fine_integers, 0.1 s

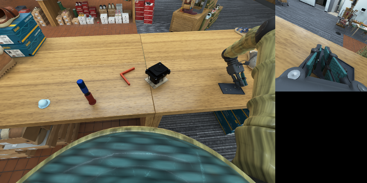R 672 -689 42, -81 -34 -48, -38 92 0, 11. Base. Camera 124 3 655, 59 3 -81, 6 -100 0
67196,-68931,4246,4080,-20403,2419,1108,0,0,0

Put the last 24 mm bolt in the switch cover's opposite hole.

67171,-68999,4012,4082,-20409,2417,1108,0,0,-3
